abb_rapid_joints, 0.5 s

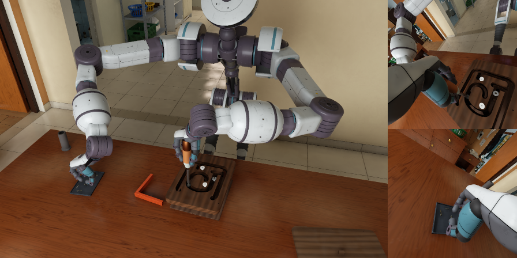R joints 124 55 -119 93 -112 94 -36, 717 -494 29, 0 0 -100, -23 -97 0, 8, tips 24 38 133, 26 79 135, 9 54 93. L joints 111 29 -77 94 -68 81 116, 667 -42 215, 7 0 -100, 59 81 4, 25, tips 21 -32 153, 34 -77 154, 9 -78 154. Torso joints 396. Base. Camera 1540 242 971, -79 -23 -56, -27 96 -2
T_ROB_R: MoveAbsJ [124.2,55.1,-118.6,92.6,-111.7,94.0,-35.6], vmax, fine, tool0;
T_ROB_R: g_MoveTo 8.3;
T_ROB_R: Set_thumb [24.1,37.8,133.4];
T_ROB_R: Set_index [26.3,78.9,135.0];
T_ROB_R: Set_middle [8.7,54.1,92.6];
T_ROB_L: MoveAbsJ [111.1,29.0,-76.6,94.0,-68.0,80.6,116.4], vmax, fine, tool0;
T_ROB_L: g_MoveTo 24.7;
T_ROB_L: Set_thumb [20.9,-32.5,153.0];
T_ROB_L: Set_index [34.1,-77.2,154.3];
T_ROB_L: Set_middle [8.8,-78.1,153.9];
Set_torso [395.8];
Set_base [0.0,0.0,0.0];

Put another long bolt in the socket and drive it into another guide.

T_ROB_R: MoveAbsJ [124.2,55.1,-118.6,92.7,-111.7,94.1,-35.5], vmax, fine, tool0;
T_ROB_R: g_MoveTo 8.2;
T_ROB_R: Set_thumb [24.2,37.9,133.4];
T_ROB_R: Set_index [26.3,79.0,135.0];
T_ROB_R: Set_middle [8.7,54.3,92.5];
T_ROB_L: MoveAbsJ [110.9,29.0,-76.7,94.0,-68.1,80.4,116.3], vmax, fine, tool0;
T_ROB_L: g_MoveTo 9.8;
T_ROB_L: Set_thumb [22.5,-59.5,145.1];
T_ROB_L: Set_index [31.9,-65.4,150.4];
T_ROB_L: Set_middle [8.2,-63.0,147.5];
Set_base [0.1,0.1,0.0];
